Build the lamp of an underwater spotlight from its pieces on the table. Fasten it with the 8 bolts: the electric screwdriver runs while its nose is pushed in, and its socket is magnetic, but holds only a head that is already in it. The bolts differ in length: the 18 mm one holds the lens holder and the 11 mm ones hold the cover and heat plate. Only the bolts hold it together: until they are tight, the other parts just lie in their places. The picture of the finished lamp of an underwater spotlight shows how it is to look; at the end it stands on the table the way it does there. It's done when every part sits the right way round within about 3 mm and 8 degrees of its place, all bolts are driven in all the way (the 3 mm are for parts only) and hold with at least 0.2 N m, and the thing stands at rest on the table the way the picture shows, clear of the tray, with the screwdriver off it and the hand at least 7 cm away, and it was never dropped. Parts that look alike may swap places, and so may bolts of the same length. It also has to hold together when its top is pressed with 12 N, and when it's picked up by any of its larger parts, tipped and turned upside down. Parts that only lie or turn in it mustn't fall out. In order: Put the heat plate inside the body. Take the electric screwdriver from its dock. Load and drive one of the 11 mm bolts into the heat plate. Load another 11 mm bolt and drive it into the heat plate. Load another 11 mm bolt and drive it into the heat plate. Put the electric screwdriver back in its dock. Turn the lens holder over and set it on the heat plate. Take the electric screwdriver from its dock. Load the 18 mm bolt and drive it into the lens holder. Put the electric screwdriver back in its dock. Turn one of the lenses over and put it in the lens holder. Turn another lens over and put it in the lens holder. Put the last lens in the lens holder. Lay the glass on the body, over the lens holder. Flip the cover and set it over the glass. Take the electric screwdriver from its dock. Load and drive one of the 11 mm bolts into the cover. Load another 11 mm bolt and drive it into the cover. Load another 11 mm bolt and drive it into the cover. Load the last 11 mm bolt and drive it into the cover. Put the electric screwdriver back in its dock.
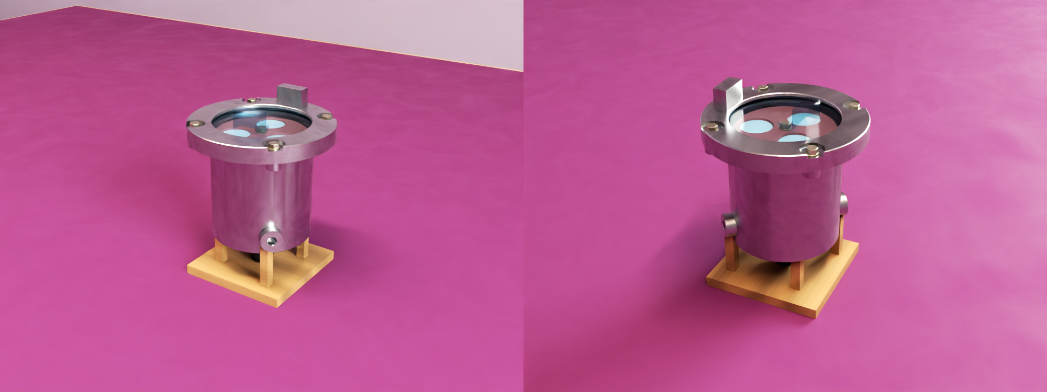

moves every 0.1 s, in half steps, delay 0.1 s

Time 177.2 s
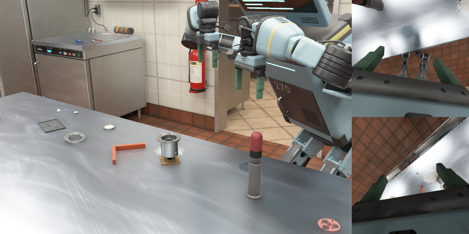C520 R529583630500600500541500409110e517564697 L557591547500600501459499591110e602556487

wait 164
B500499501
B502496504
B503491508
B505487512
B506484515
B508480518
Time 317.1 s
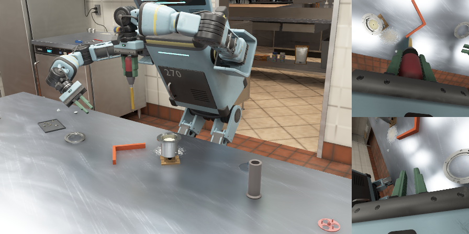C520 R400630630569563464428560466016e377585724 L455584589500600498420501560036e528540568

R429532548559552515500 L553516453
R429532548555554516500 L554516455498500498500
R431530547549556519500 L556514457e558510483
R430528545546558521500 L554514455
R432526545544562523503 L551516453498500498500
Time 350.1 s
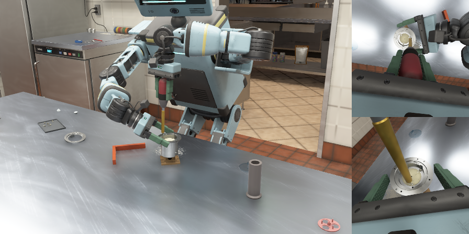C520 R490637563586550490488500401100e427599643 L485598563493600501420494560036e565553558

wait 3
R500504502
hold
R500506502
hold
hold
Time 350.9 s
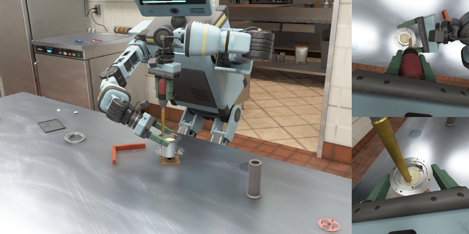C520 R490637562586549490488500401090e427599643 L485598563493600501420494560036e565553558

hold
hold
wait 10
L500500500e500494502
L500506498
L498510498
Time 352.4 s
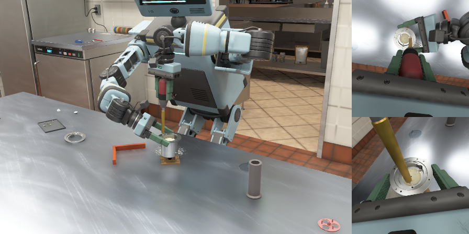C520 R490637562586549490488500401090e427599643 L485598563493600501420494560036e565553558

L498514498
L498516500
L500514500
L500508500
L500504500
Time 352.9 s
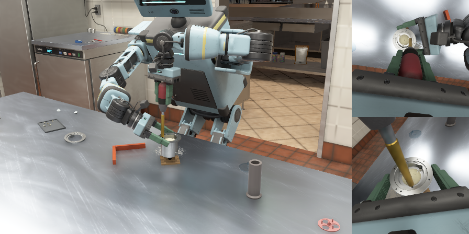C520 R490637562586549490488500401090e427600643 L485603563494600501420494560036e565554557

L500502500
L500502500
L500504500
L500506500
L500508500
hold
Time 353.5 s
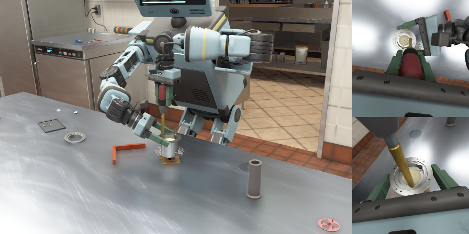C520 R490637562586549490488500401090e427600643 L485604563493600500420494560036e565555557

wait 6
L500504500
L500502500
L502502502
L502502502
hold
hold
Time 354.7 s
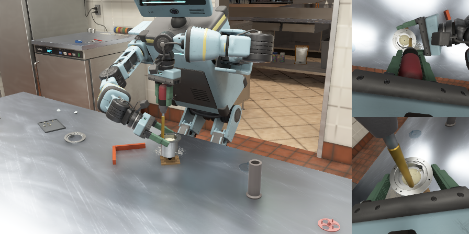C520 R490637562586549490488500401090e427600643 L485604563493600500420494560036e566555557

L502496500500500498500
hold
hold
L502498500
hold
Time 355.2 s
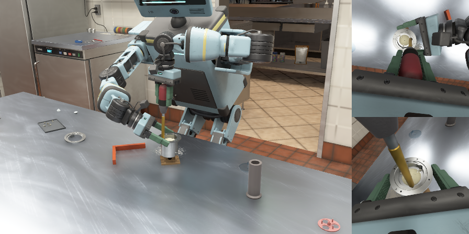C520 R490637562586549490488500401090e427600643 L485604563493600501420494560036e566555557

hold
hold
L502500502
hold
hold
L502502500
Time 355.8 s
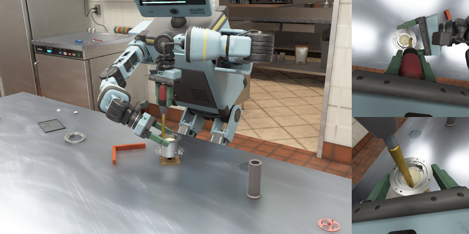C520 R490637562586549490488500401090e427600643 L485604563493600500420494560036e566555557

hold
hold
L502500500
hold
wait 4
L500502500
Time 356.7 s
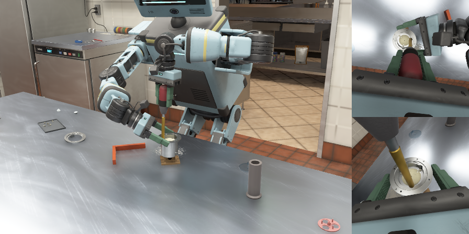C520 R490637562586549490488500401090e427600643 L485604563493600500420494560036e566556557

L500504498
L500508498
L500510500
L500510500
L500510498
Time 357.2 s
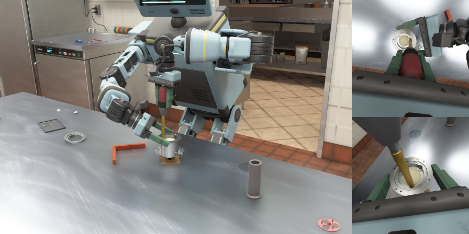C520 R490637562586549490488500401090e427600643 L485605563493600501420494560036e566556557

L500510498
hold
L500508500
hold
hold
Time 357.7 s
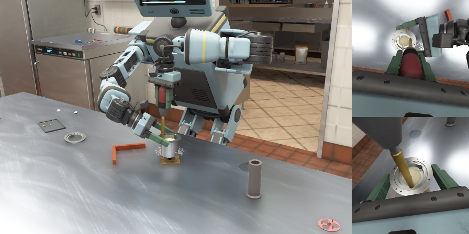C520 R490637562586549490488500401090e427600643 L485606563493600501420494560036e565556557

L500508500
hold
hold
hold
L502508500
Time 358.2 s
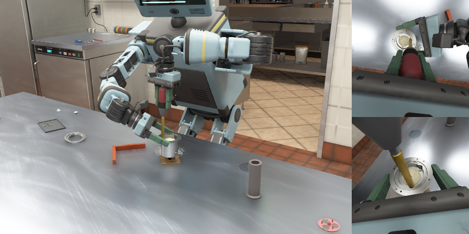C520 R490637562586549489488500401090e427600643 L485606563494600501420494560036e565556557

hold
L502510500
hold
hold
hold
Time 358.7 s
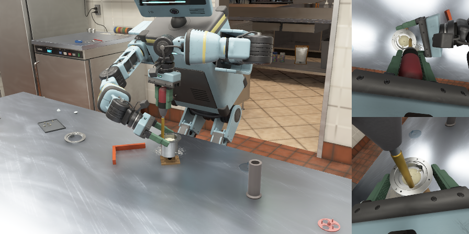C520 R490637562586549489488500401090e427600643 L485606563493600501420494560036e565556557

hold
hold
hold
L500510500
hold
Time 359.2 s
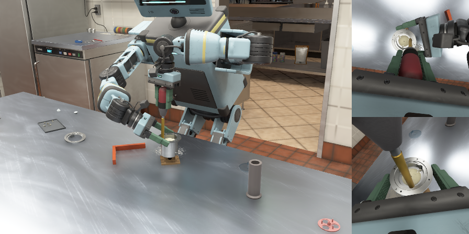C520 R490637562586549489488500401090e427600643 L485606563493600501420494560036e565556557

hold
hold
hold
L502510498
hold
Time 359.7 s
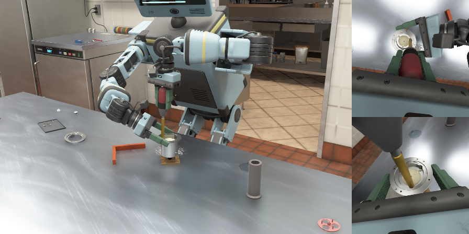C520 R490637562586549489488500401090e427600643 L485606563493600501420494560036e565557557

hold
hold
hold
hold
hold
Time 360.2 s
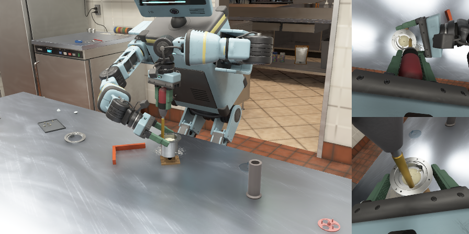C520 R490637562586549489488500401090e427600643 L485607563493600501420494560036e565557557

hold
hold
hold
hold
hold
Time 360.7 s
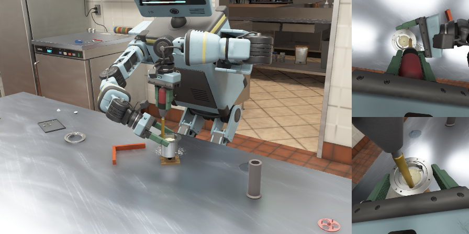C520 R490637562586549489488500401090e427600643 L485607563493600501420494560036e565557557

hold
hold
hold
L500502498
L502498498
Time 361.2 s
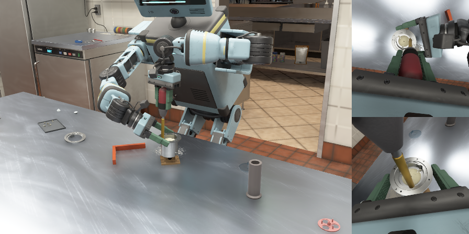C520 R490637562586549489488500401090e427600643 L485607563493600501420494560036e565557557

L502492500
L502490500
L502486500e498486502
L502484500
L500490502
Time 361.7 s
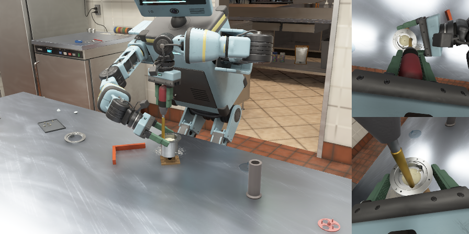C520 R490637562586549489488500401090e427599643 L485604563494600500420495560036e565555557

L500496502
L498496500
hold
L500498500
hold
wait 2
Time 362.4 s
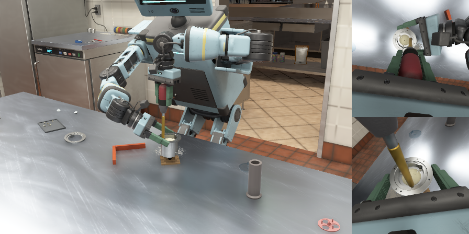C520 R490637562586549489488500401090e427599643 L485604563494600500420495560036e565554557

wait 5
R500506502500500502518
hold
hold
hold
hold
R496496501 L502492498
R492490501 L503482495
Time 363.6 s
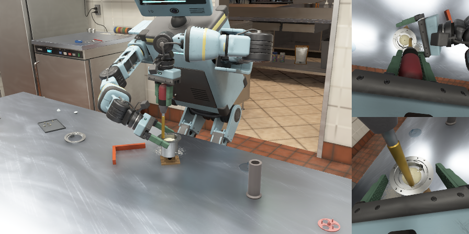C520 R490638563586550490488500401108e427599643 L485604563494600500420495560036e565555557

R484480501 L509464493
R474470502 L515444490
R461464512498500502500 L520426483
R453462524499498506500 L521416480500500498500e510466511
R445464539498498512500e432466531 L527418478
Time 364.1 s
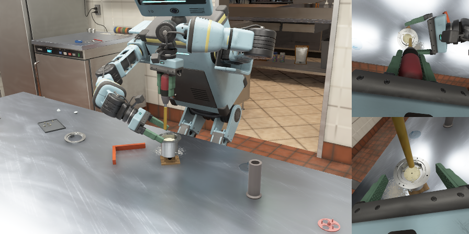C520 R485632564586551489488499401108e421596645 L488592561494600500420495560036e568551558

R442470556499496516500 L532426473500500498500
R438476569497496521500 L541446463
R435482575498494525500 L552466455500500498500
R433478577498494525500 L560482446
R435478577498494525500e437450561 L568494441
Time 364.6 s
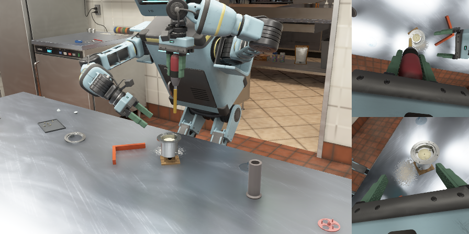C520 R468624579576564490491495401108e401587658 L499575551495600500420496560036e573546561

R435476577498492525500 L571500438500500498500e546512509
R437474575500492524500 L570500440
R435474575500492524500 L567498439
R435476575500492524500 L567498435
R433476575500492526500e468456566 L567498435500500498500
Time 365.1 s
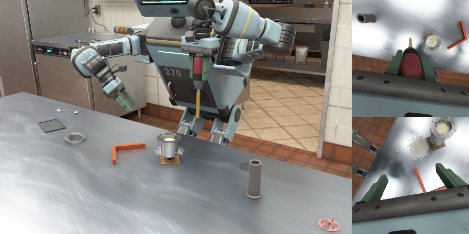C520 R450617600560580492498492400108e386574675 L517575535496600500420497560036e585550563

R433476573500492526500 L569496436e519502507
R432474571500492524500 L567496439
R431472574500492524500 L568496441498500498500
R431474574502492524500 L566502441
R431472574502492524500e489470571 L566506441
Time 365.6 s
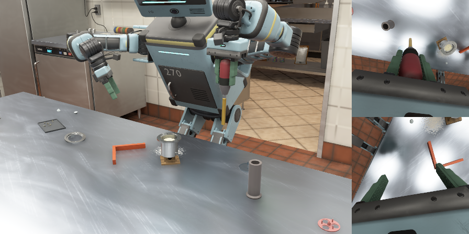C520 R432610621540592495507491401108e379564694 L536574517497600500421498561036e590551564

R431470574502492526500 L562520444500498498500
R431472576502492526500 L555536449
R431476578502492524500 L546554458499500496500
R431470578502492524500 L535560466
R435472573504492524500 L527558476
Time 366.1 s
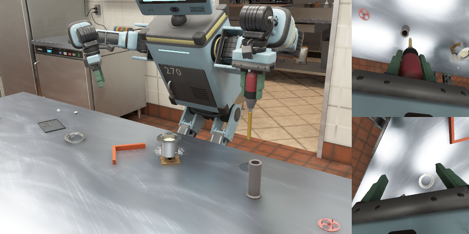C520 R413603641518598497516494401108e376559714 L553582503499600500420499560036e592554564

R442474566505492521500 L520550485
R457480549502494516500 L509534493
R473488533502496512500 L502520498
R484494517
hold
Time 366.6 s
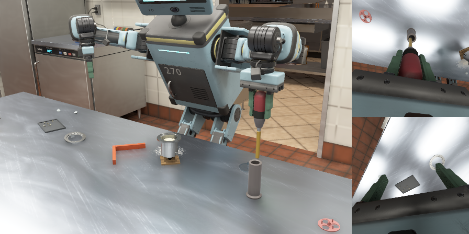C520 R400597657501600499522499402108e378559729 L557594499499600500420500560036e594559564

R500500500 L500498500
hold
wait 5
L498502502
L497508505
L497526505
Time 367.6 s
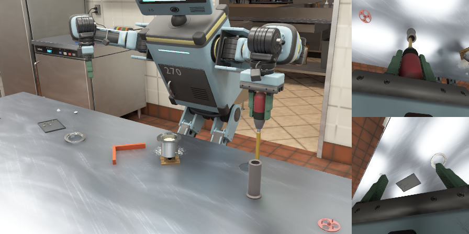C520 R400596657500600500522500402108e378559729 L557595499499600500420500560036e594559564

L499542504
L498560502
L498568500
L498570500
L498566500
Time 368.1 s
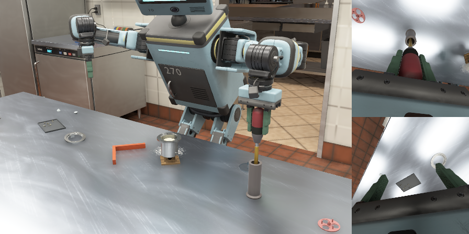C520 R400596657500600500522500402108e378559729 L556608500499600500420500560036e597564565

L500552502
L500534502
L500524500
L500520500
L500514500
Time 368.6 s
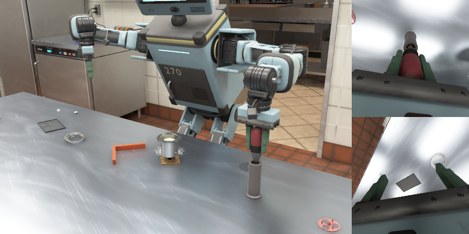C520 R400596657500600500522500402108e378559729 L556622500499600500420500560036e598568565

L500508500
L500504500
hold
hold
hold
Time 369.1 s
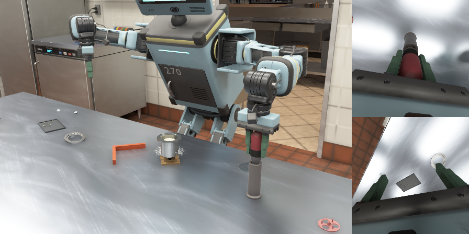C520 R399596657500600500522500402108e378559729 L556624499499600500420500560036e598569565

hold
L500500502500500500518
Le502492502
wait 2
L500494500
L502480500
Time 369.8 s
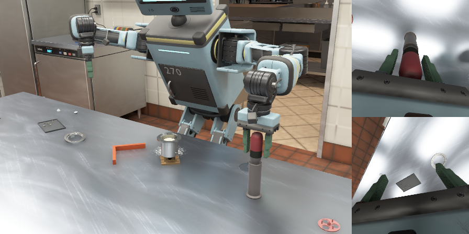C520 R400596657500600500522500402108e378559729 L556624500499600499420499560054e598568565

L502458500
L502436500
L500424498
L500420498
L500430498
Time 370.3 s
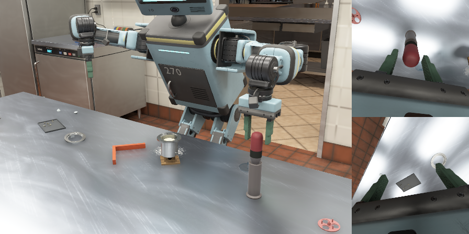C520 R400596657500600500522500402108e378559729 L556611500499600499420499560054e597565565

L500452500
L500472500
hold
hold
hold
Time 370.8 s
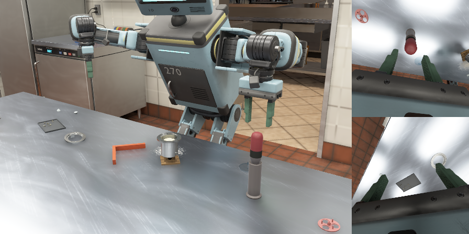C520 R400596657500600500522500402108e378559729 L556599499499600500420499560054e595562564

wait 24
B500501500
B500503500
R500500500 B500507500
B500512500
B500516500
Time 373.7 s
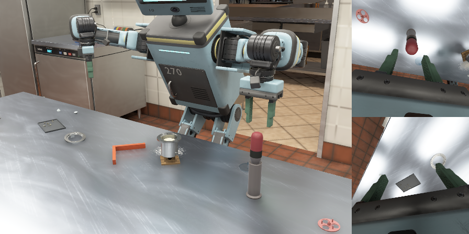C520 R400596657500600500522500402108e379559729 L557599499499600500420500560054e596562563

B500520500
B500523500
B500526500
B500529500
B500532500
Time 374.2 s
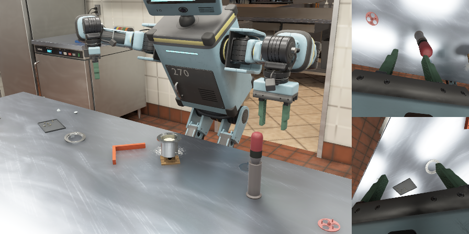C520 R409596650500600500522500402108e388559722 L566600492499600500420500560054e605562556

B500534500
B500535500
B500537500
B500537500
B500537500
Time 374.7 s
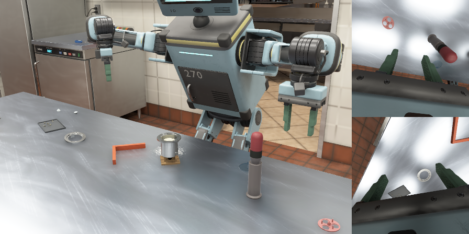C520 R424596638500600500522500402108e403559710 L581600480499600500420500560054e620562545

B500537500
B500537500
B499536500
B499535500
B500532500
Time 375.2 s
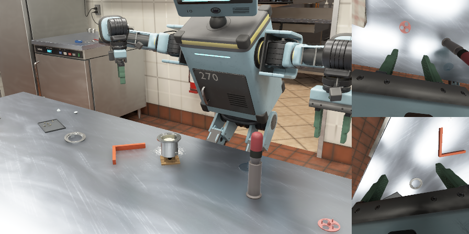C520 R441596626500600500522500402108e419559698 L598600468499600500420499560054e637562533

B500529500
B500527500
B500524499
B500520500
B500516500
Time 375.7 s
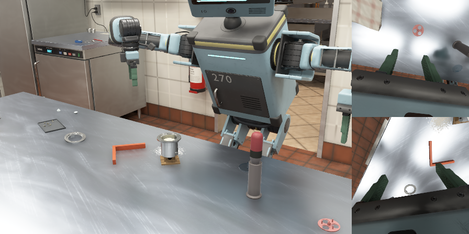C520 R454596617500600500522500402108e432559689 L610600458499600500420499560054e649562523

B500513500
B500509500
B500505500
hold
hold
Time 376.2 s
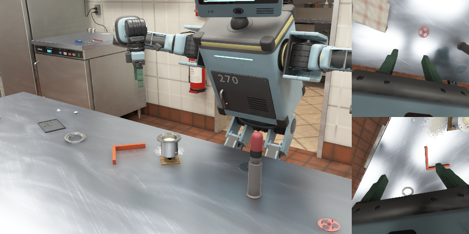C520 R459596613500600500522500402108e437559685 L616600454499600500420499560054e654562519

hold
hold
hold
hold
hold
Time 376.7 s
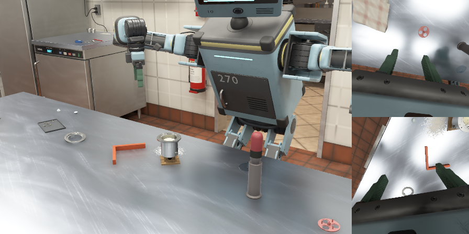C520 R458596613500600500522500402108e437559685 L615600455499600500420499560054e654562519

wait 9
L500502500500498500504
L496510501500490500500
L492520503500478500500
L486536504500458500500
L483554505500438500504
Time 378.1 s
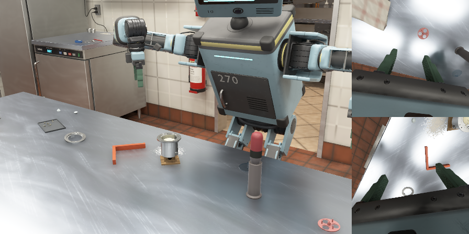C520 R458596613500600500522500402108e437559685 L614603455499600499413499550058e654562519

L477568508500424500500
L471576509500414500503
L469578507500410500500e493518497
L469578507500410502503
L469576507500412502500
